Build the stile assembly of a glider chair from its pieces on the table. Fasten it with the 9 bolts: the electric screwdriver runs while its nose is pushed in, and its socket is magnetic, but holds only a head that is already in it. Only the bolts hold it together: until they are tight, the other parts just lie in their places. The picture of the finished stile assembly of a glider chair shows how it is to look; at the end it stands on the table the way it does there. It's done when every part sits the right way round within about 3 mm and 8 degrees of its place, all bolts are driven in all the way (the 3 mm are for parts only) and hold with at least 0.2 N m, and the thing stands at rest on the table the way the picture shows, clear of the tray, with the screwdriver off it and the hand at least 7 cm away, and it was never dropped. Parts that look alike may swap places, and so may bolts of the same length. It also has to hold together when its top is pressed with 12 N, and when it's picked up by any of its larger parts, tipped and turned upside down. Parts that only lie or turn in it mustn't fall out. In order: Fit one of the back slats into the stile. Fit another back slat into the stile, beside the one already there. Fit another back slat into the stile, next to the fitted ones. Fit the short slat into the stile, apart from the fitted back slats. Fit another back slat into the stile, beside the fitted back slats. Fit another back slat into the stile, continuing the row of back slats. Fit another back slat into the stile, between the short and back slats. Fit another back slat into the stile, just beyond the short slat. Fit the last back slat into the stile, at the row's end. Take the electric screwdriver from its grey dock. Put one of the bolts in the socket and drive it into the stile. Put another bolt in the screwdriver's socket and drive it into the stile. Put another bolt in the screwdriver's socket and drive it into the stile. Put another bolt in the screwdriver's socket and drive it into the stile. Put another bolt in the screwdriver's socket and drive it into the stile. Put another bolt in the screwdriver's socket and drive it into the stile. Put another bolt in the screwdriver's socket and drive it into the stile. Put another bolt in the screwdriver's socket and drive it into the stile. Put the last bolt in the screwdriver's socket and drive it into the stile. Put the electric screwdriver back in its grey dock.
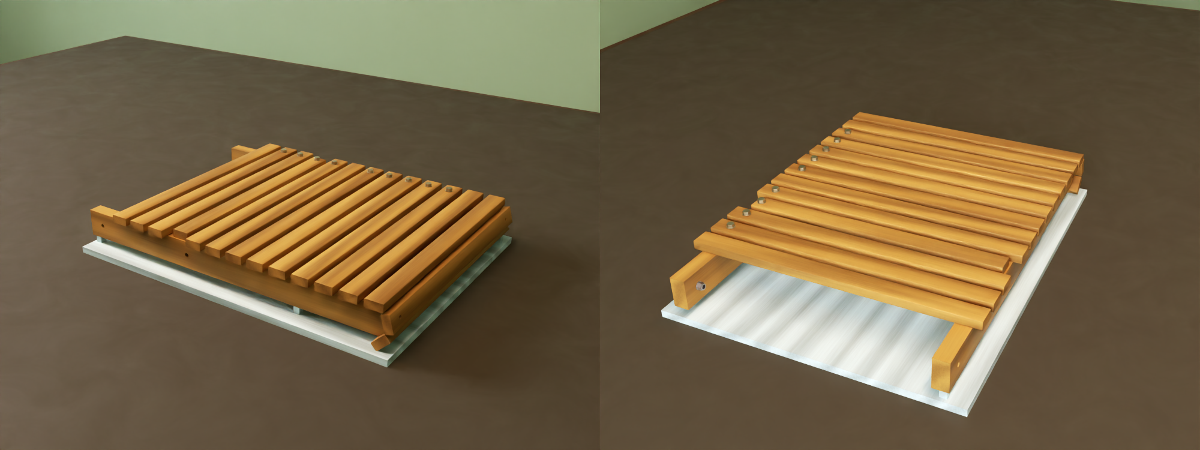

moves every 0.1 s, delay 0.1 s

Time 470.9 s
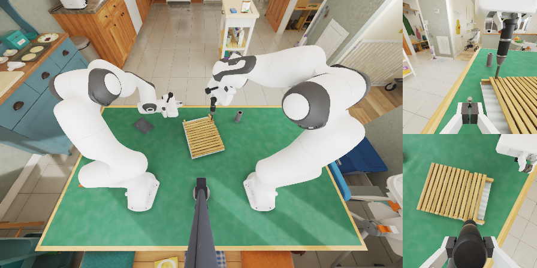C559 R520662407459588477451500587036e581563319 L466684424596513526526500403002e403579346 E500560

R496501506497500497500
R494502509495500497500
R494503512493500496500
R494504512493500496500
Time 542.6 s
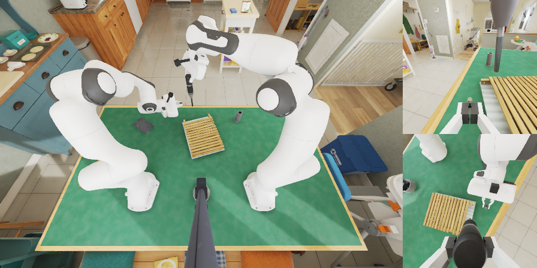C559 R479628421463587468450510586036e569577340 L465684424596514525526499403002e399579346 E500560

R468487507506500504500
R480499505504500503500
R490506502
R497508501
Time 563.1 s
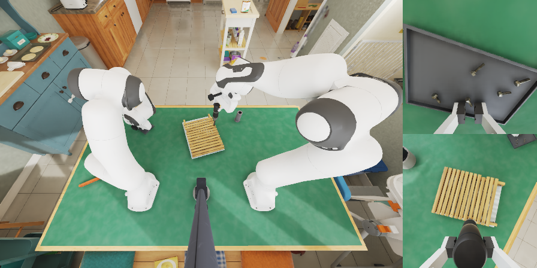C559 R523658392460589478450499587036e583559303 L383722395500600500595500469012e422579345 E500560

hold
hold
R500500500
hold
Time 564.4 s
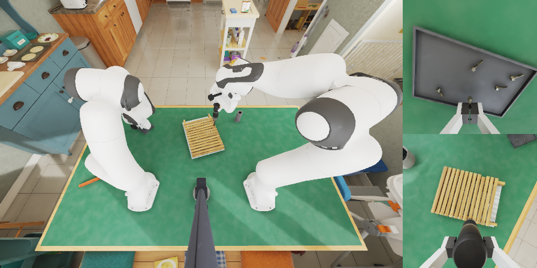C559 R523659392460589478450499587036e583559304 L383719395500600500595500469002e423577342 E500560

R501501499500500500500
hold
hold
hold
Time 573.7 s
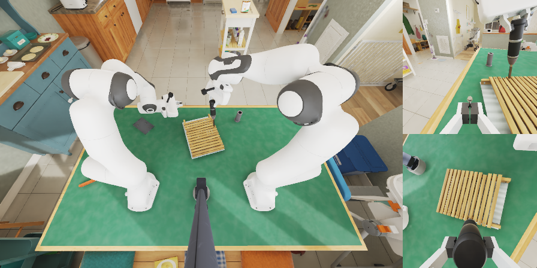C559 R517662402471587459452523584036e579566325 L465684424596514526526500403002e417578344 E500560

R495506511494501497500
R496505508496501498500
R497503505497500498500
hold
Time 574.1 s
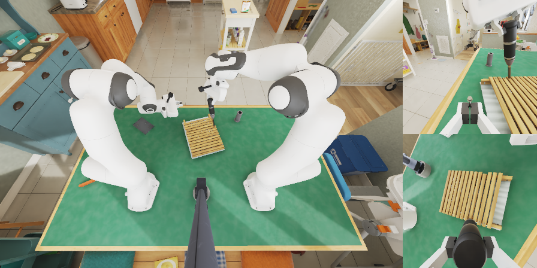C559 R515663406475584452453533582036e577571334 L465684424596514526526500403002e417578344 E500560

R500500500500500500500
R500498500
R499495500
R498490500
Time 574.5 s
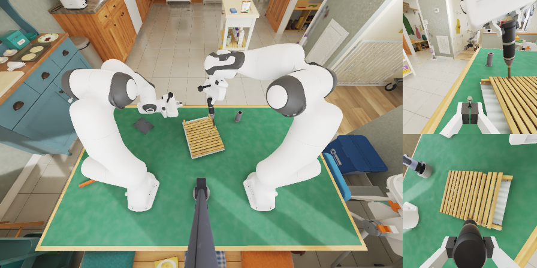C559 R514663407476583450454535581036e577572335 L465684424596514526526500403002e417578345 E500560

R494482502501500501500
R487474505502500502500
R478469508503500502500
R469465510505500503500
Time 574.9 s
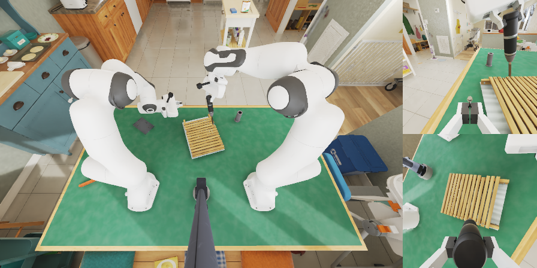C559 R512657408474584452453533582036e577571334 L465684424596514526526500403002e417578345 E500560

R464464511506500504500
R461463513507500505500
R460465514507500505500
R458466514507500505500
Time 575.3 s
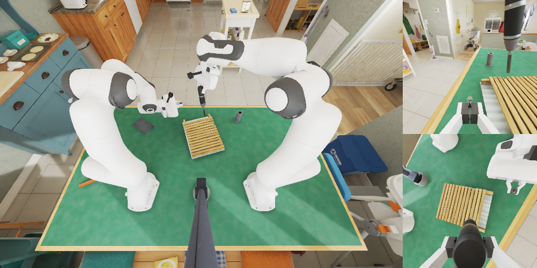C559 R497642413470586459452523584036e574572334 L465684424596514526526500403002e417578345 E500560

R458467515507501505500
R456470514508500505500
R457473514508500505500
R459478512507500505500
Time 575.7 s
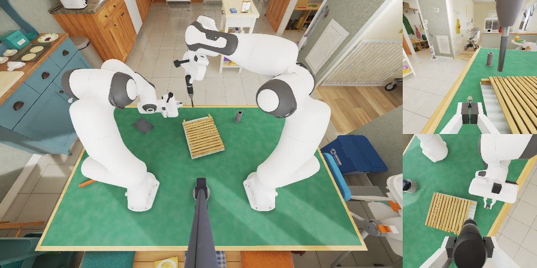C559 R479628419465588469451511586036e568577339 L465684424596514526526500403002e417578344 E500560

R467486511506500504500
R478497507504500503500
R489505504
R497508502501501501500
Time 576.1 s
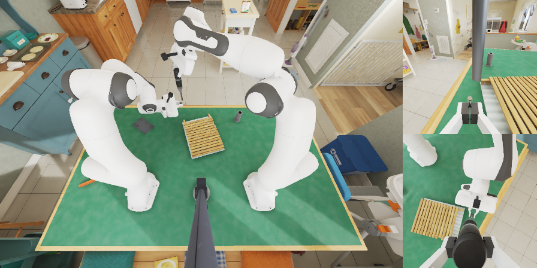C559 R465622423460589476450501587036e562583343 L465684424596514526526500403002e417578344 E500560

R499506500 L500500500
hold
hold
hold
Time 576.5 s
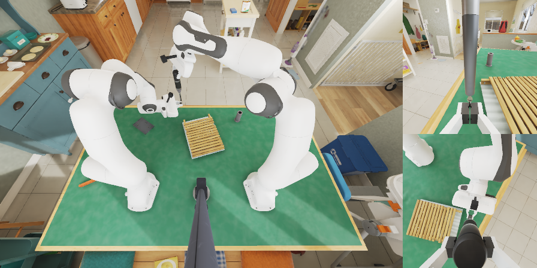C559 R464625424459588477451500587036e561583343 L465684424596514526526500403002e417578344 E500560

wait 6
R501500500
R501501500
R501502501
R500504501
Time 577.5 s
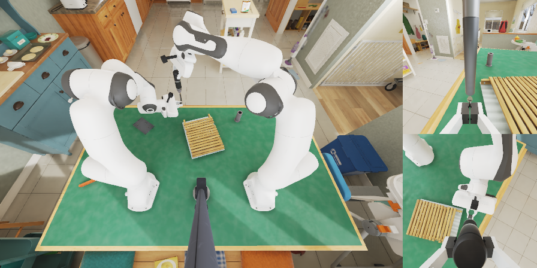C559 R464626424459588477451500587036e562583343 L465684424596514526526500403002e417578345 E500560

R500506501
R500506500 L500499500
R501504500
R501503500
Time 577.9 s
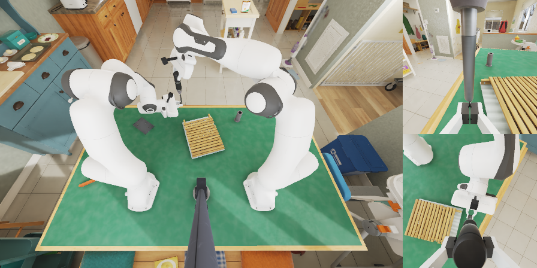C559 R464628424459588477451500587036e562583343 L465684424596514526526500403002e417578344 E500560

R501503500
R500505500
R500505500
R500506500
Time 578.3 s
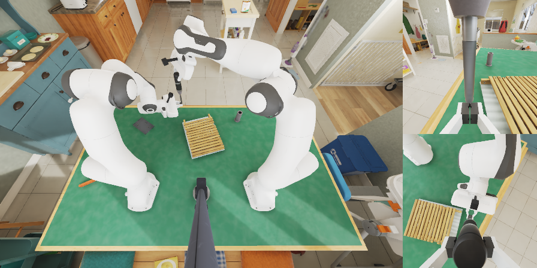C559 R464629424459588477451500587036e562583343 L465685424596514526526499403002e417578345 E500560

R500507500
R500508500
R500507499500500500500
R500506499
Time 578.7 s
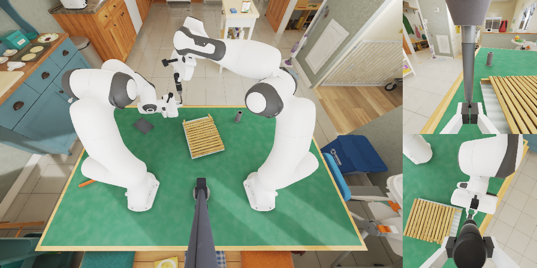C559 R464630424460589477451500587036e562583343 L465685424596514526526500403001e417578345 E500560

R500505500
hold
hold
R499502500
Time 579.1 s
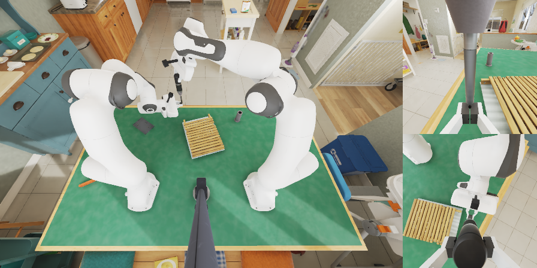C559 R464631424459588477451500587036e562583343 L465685424596514526526500403001e417578345 E500560

R499500500
R500499500
R500499500
hold
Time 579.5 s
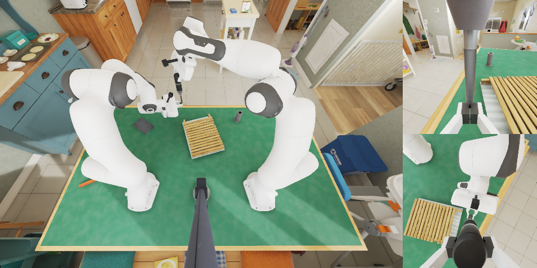C559 R464630424460589477451500587036e562583343 L465684424596514526526500403001e417578344 E500560

R499502500
R499501500
hold
R500500500
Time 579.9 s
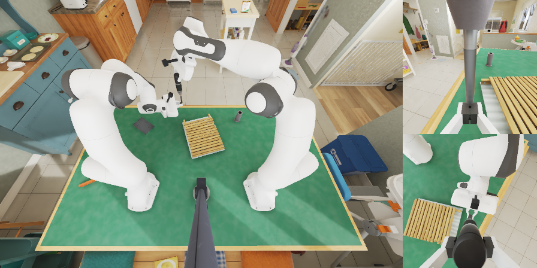C559 R464630424460589477451500587036e562583343 L465684424596514526526500403001e417578344 E500560

hold
L500499500500500500514
L500500500500500500511
hold
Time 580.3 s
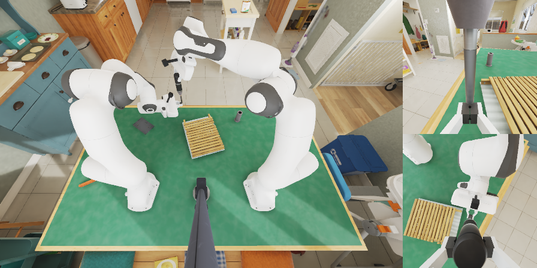C559 R464630424460589477451500587036e562583343 L465684424596514526526500403001e417578344 E500560

hold
hold
R500497500
R500492500
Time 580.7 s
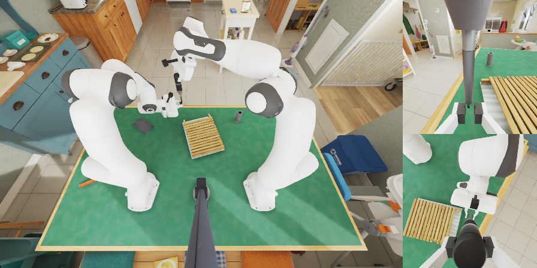C559 R464631424460589478451500587036e562583343 L465684424596514526526500403012e417578345 E500560

R500487500
R500484500
R500485500
R500487500
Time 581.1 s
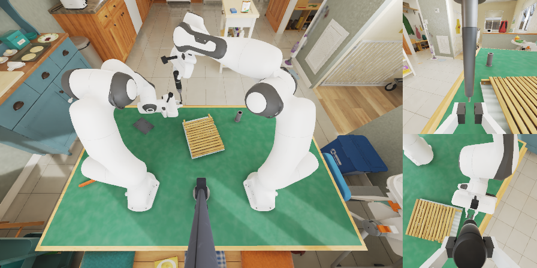C559 R464627424459589478451500587036e562583343 L465684424596514526526500403012e417578344 E500560

R500491500
hold
R500498500
hold
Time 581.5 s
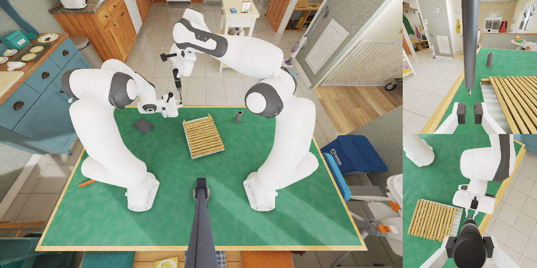C559 R464623424459589477451500587036e562583343 L465684424596514526526500403012e417578344 E500560

hold
hold
hold
hold
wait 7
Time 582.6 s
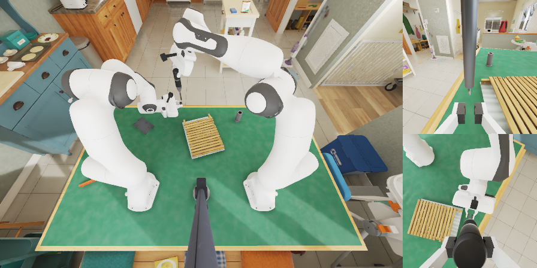C559 R464623424459589477451500587036e562583343 L465684424596514526526500403012e417578344 E500560

hold
hold
hold
hold
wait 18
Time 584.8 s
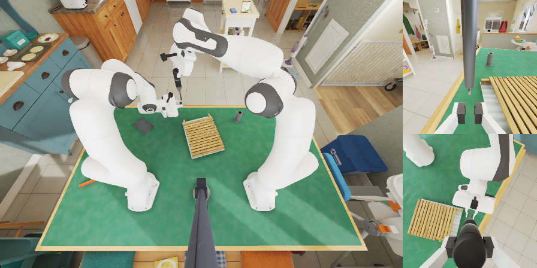C559 R464623424459589477451500587036e562583343 L465684424596514526526500403012e417578344 E500560

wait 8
L499500500
R502498499 L495499499
R507499496 L490499497501501501500
R514501491 L484499496503501502500
R522505485 L481499496506501505495
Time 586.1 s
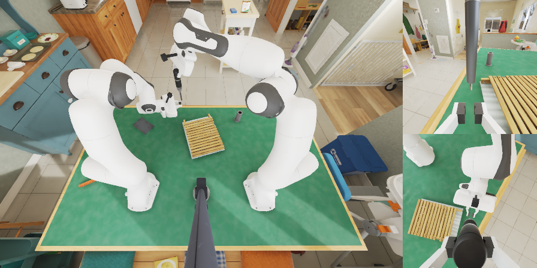C559 R465623423459589477451500587036e563582342 L464684424596514526526500403012e416577344 E500560

R530510479 L478501495511503509500
R536513475 L478503494515504513500
R540514472 L478506495517505516500
R541514471 L481505496519507517500
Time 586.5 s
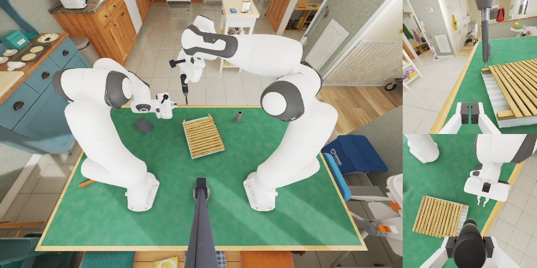C559 R477628415459588478451499587036e571571331 L454685421594522525521518404003e414575341 E500560

R542514472 L482506496520508518500
R541515472 L482506496519509518500
R541514473 L482507496519510518500
R541514472 L481508497518511518500
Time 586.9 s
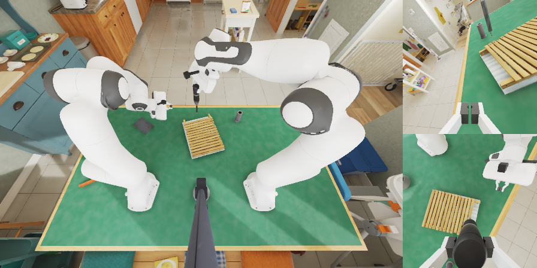C559 R494635403459588478451499587036e578562315 L446687420589539523502548412003e414572337 E500560

R542514472 L481508496518512518500
R541515472499499499500 L481508496517512517500
R540515473 L481508496516513517500
R536516476 L481509496516514517500
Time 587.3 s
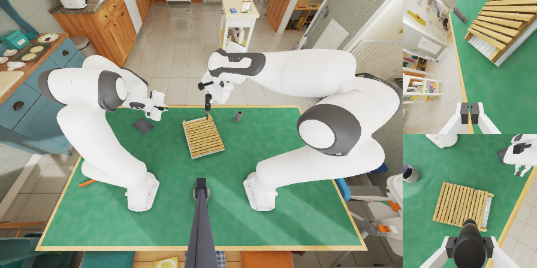C559 R512641391459588478451499587036e582559299 L438691418581555521473567431003e413570335 E500560

R529517481 L481508496516515517500
R520518487e507500491 L480509496514516517500
R512516493 L481509496514517516500
R505512496 L481510496513518516500
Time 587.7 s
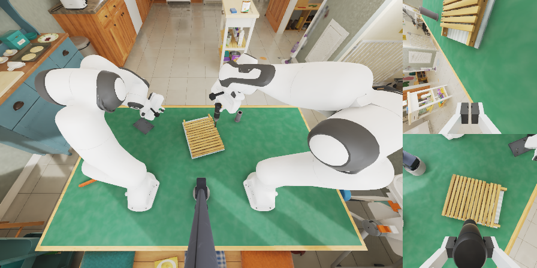C559 R525649382459588478451499587036e585558290 L430694416570569519442570458003e414569333 E500560

R501508499 L481510496512518516500
R500505500 L481510496511519516500
L481510496511520516500
L481511496510521515500
